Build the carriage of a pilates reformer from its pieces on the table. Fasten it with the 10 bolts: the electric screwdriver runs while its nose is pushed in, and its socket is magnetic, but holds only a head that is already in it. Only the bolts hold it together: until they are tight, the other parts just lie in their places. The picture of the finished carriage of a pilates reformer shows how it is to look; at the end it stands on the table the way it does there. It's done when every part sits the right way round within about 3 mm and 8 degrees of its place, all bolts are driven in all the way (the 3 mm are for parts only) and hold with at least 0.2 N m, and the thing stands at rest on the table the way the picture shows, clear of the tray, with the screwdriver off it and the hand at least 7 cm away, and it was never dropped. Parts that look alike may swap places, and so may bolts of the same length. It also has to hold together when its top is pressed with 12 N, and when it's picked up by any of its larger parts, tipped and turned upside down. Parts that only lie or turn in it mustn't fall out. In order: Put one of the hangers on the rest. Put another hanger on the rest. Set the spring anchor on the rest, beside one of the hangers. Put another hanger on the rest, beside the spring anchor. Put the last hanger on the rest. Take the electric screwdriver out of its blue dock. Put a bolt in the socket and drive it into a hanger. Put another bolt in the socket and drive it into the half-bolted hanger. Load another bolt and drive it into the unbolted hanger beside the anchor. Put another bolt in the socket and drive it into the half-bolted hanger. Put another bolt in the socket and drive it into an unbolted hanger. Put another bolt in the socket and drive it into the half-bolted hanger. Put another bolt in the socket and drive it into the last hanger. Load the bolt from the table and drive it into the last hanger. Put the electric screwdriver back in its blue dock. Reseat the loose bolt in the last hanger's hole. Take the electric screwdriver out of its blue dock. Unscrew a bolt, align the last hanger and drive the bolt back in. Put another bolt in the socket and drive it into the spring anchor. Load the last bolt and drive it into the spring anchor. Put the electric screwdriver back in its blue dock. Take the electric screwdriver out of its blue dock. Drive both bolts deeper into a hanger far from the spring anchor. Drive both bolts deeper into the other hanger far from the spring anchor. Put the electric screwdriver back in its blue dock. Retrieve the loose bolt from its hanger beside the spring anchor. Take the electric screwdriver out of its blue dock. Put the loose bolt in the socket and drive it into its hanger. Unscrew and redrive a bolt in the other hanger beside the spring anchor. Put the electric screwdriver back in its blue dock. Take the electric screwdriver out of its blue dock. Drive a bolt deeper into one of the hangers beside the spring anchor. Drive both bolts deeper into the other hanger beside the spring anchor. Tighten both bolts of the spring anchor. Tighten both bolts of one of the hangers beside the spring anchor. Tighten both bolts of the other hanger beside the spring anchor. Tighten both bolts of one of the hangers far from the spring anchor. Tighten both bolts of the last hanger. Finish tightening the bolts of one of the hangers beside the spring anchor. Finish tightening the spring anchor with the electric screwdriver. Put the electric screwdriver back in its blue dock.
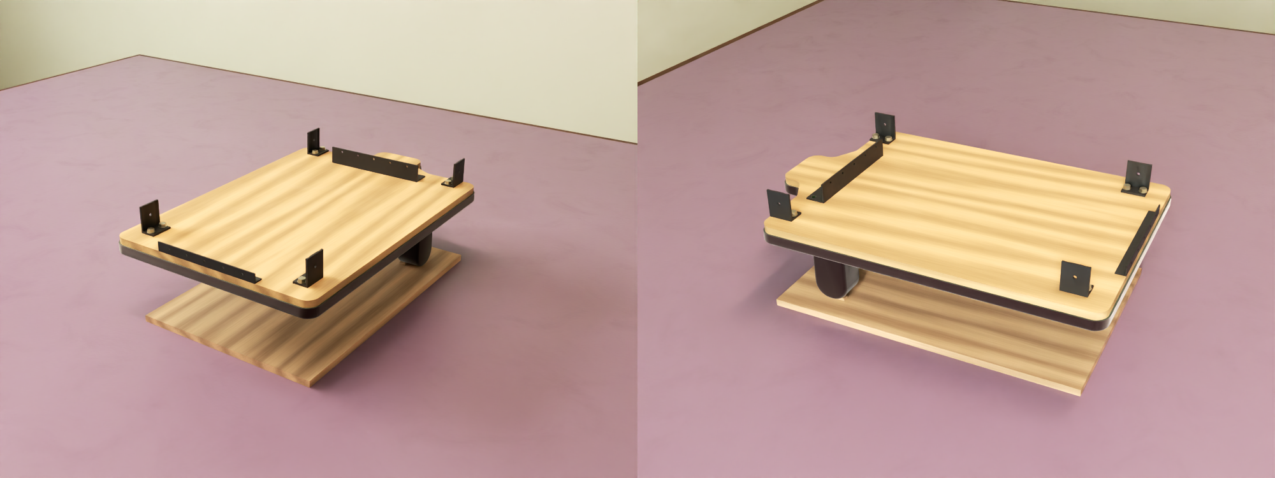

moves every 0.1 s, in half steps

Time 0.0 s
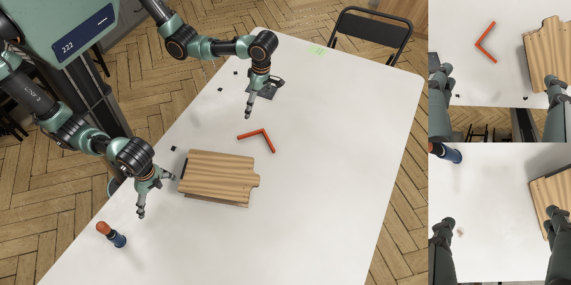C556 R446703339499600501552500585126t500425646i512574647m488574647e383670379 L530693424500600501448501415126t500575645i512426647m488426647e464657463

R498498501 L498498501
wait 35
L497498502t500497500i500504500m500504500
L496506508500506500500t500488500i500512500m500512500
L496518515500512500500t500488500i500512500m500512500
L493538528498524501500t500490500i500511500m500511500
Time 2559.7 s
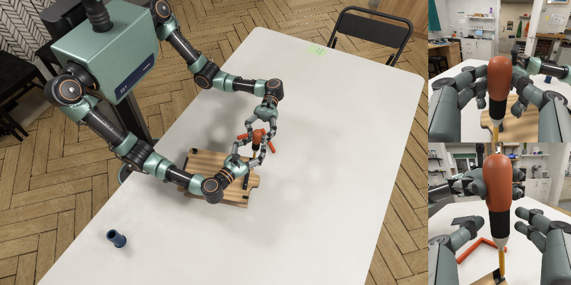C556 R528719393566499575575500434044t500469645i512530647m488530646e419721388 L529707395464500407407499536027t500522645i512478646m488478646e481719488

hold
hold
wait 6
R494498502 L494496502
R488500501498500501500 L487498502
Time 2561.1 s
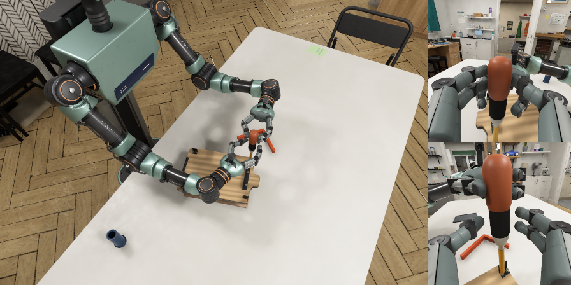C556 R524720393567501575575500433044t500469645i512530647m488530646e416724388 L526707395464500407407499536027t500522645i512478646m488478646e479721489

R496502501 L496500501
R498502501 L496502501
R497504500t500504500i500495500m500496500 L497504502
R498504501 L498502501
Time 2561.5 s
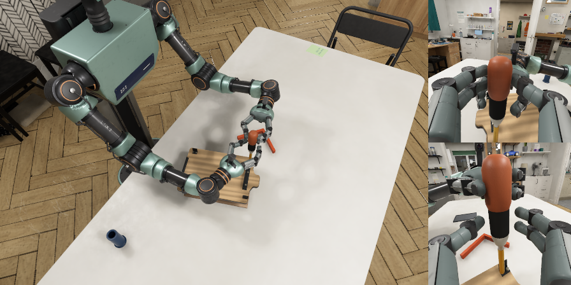C556 R524721393566501575575500434040t500471645i512528647m488528646e416724388 L526708395464500407407499536027t500522645i512478646m488478646e478722489

Rt500504500i500495500m500496500 L498500501
R498498501t500504500i500495500m500496500
Rt500504500i500495500m500496500
Rt500504500i500495500m500496500
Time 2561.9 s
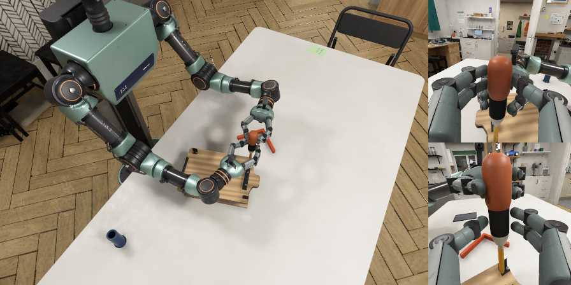C556 R524721393566501575575500434030t500476645i512522647m488523646e416724388 L526709395464500407407499536027t500522645i512478646m488478646e478721489

Rt500504500i500495500m500496500
Rt500504501i500498500m500496501
Rt500499501i500500499m500496501
Rt500503499i500496499m500498499
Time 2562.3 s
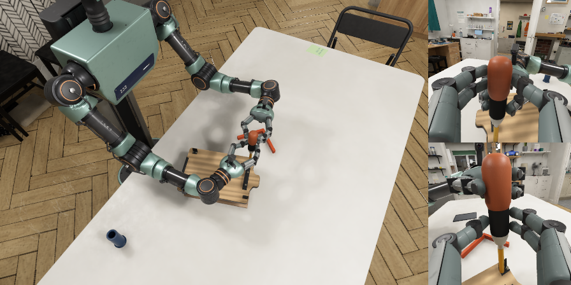C556 R524721393566501575575500434028t500477646i512521647m488521647e416724388 L526709395464500407407499536027t500522645i512478646m488478646e478722489

Rt500517493i500486495m500488495
Rt500529486i500477491m500479491
Rt500533482i500473488m500475489
Rt500532483
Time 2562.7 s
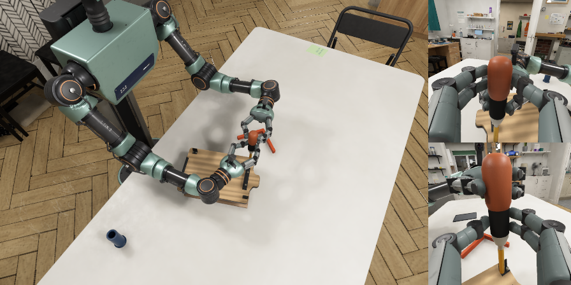C556 R524721393566501575575500434023t500480644i512519646m488519646e416724388 L526709395464500407407499536027t500522645i512478646m488478646e478722489

Rm500475489
Ri500473489
hold
hold
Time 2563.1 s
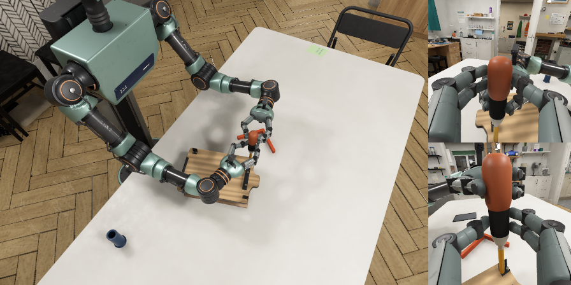C556 R524721393567501575575500433023t500480644i512519646m488519646e416724388 L526709395465500406406499535027t500522645i512478646m488478646e478722489

R497498500500498500500
hold
hold
hold
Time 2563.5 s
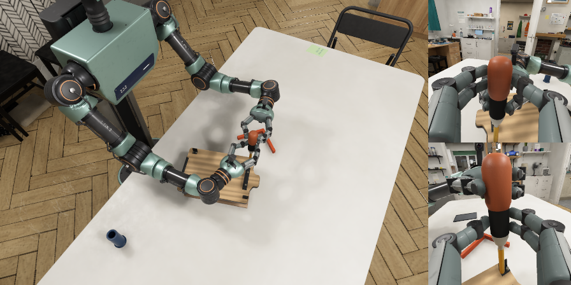C556 R524721393566501575575500434023t500480644i512519646m488519646e416723388 L526709395465500406406499535027t500522645i512478646m488478646e478722489

hold
hold
hold
hold
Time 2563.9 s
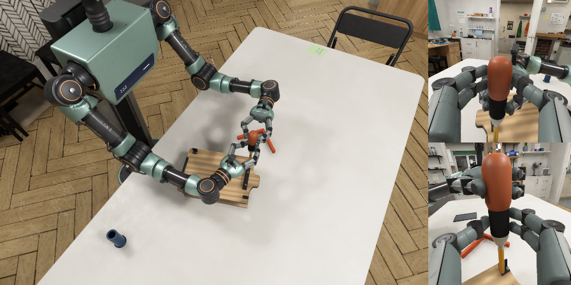C556 R524721393566501575575500434023t500480644i512519646m488519646e416723388 L526709395465500406406499535027t500522645i512478646m488478646e478722489

hold
hold
hold
hold
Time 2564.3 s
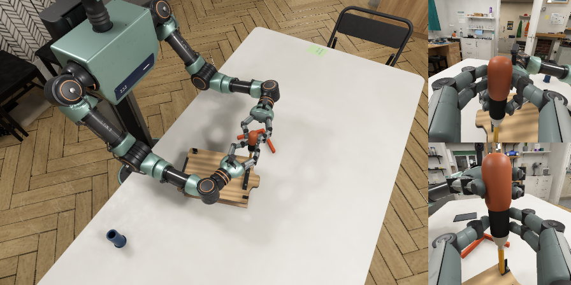C556 R524721393566501575575500434023t500480644i512519646m488519646e416723388 L526709395465500406406499535027t500522645i512478646m488478646e478722489

hold
hold
hold
hold
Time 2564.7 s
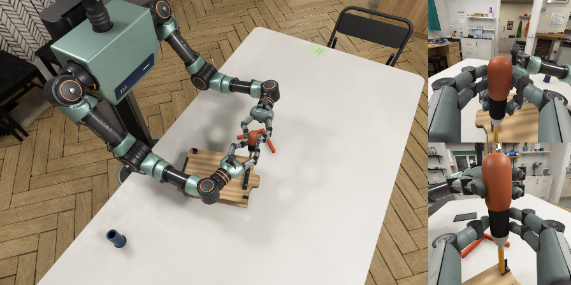C556 R524721393566501575575500434023t500480644i512519646m488519646e416723388 L526709395465500406406499535027t500522645i512478646m488478646e478722489

hold
hold
hold
hold
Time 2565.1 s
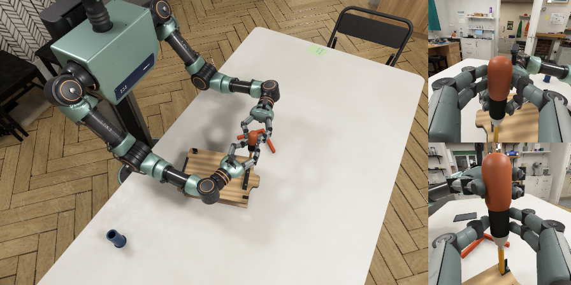C556 R524721393566501575575500434023t500480644i512519646m488519646e416724388 L526709395465500406406498535027t500522645i512478646m488478646e478722489

hold
hold
hold
hold
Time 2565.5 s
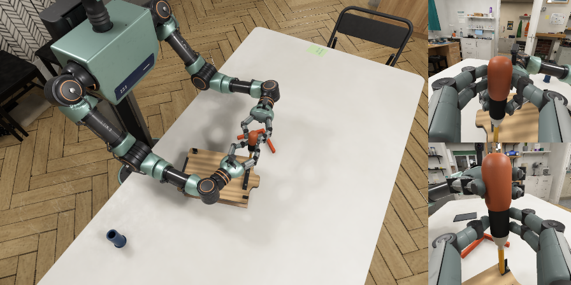C556 R524721393566501575575500434023t500480644i512519646m488519646e416724388 L526709395465500406406498535027t500522645i512478646m488478646e478722489

hold
hold
hold
hold
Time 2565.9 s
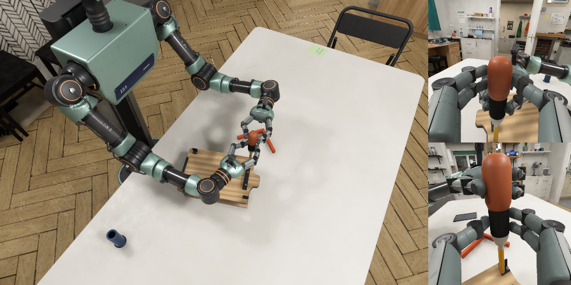C556 R524721393566501575575500434023t500480644i512519646m488519646e416724388 L526709395465500406406498535027t500522645i512478646m488478646e478722489

hold
hold
hold
hold
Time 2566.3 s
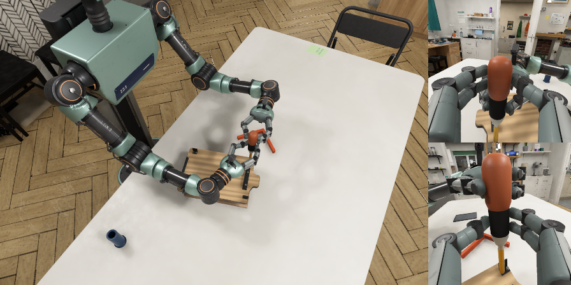C556 R524721393566501575575500434023t500480644i512519646m488519646e416724388 L526709395465500406406498535027t500522645i512478646m488478646e478722489

hold
hold
hold
hold
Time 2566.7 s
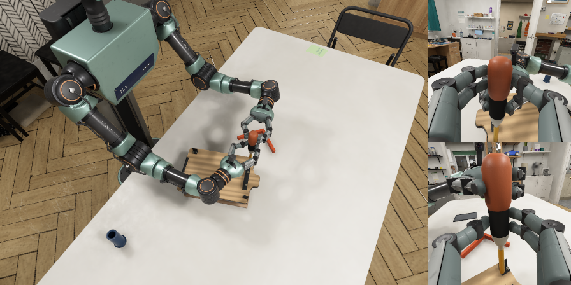C556 R524721393566501575575500434023t500480644i512519646m488519646e416724388 L526709395465500406406498535027t500522645i512478646m488478646e478722489

hold
hold
Rm500474488
hold
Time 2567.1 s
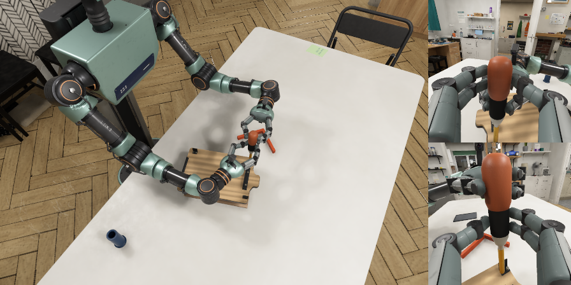C556 R524721393566501575575500434023t500480644i512519646m488519646e416724388 L526709395465500406406498535027t500522645i512478646m488478646e478722489

hold
hold
hold
hold
hold
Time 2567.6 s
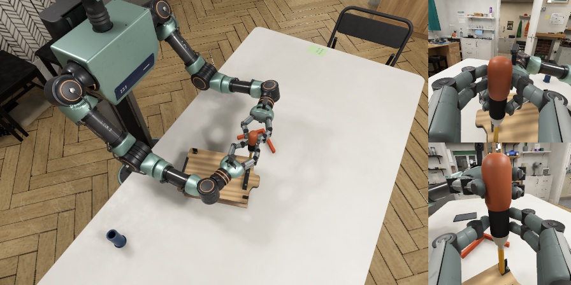C556 R524721393566501575575500434023t500479644i512519646m488519646e416724388 L526709395465500406406498535027t500522645i512478646m488478646e478722489

hold
Ri500474489
hold
hold
R496500501 L498500501
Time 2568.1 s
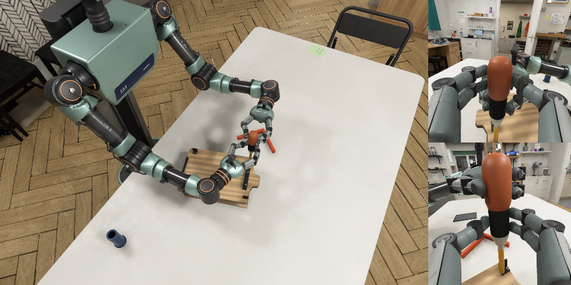C556 R524721393566501575575500434023t500479644i512519646m488519646e416724388 L526709395465500406406498535027t500522645i512478646m488478646e478722489

R497504500 L498504501
R497508500t500531484 L497508500
R497510502 L497510502
R498510501 L498510501
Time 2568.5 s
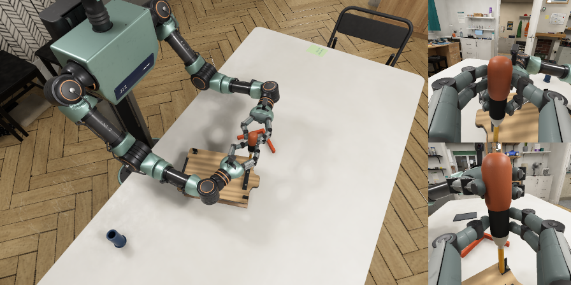C556 R524722393566501575575500434023t500480644i512519646m488519646e416723388 L526710395465500406407499535027t500522645i512478646m488478646e478722489

R498506501
L500504500
hold
hold
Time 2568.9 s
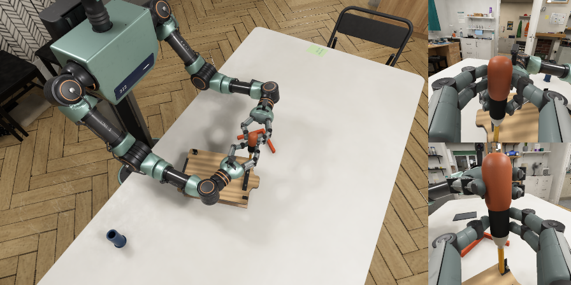C556 R524723393566501575575500434023t500480644i512519646m488519646e416723388 L526710395465500406407499535027t500522645i512478646m488478646e478722489

hold
R498498501 L498498501
R498492501 L497494502
R498490501 L497492502
